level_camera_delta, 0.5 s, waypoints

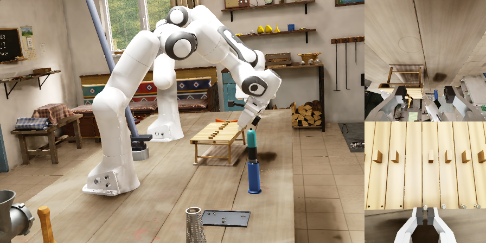R 220 450 1808, -54 82 22, 37 -1 93, 6. L 335 415 2103, -15 91 -39, 94 0 -35, 60. Camera 579, -2 22 98, 100 9 0

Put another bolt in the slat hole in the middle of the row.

R500503500500500500494 L500500500
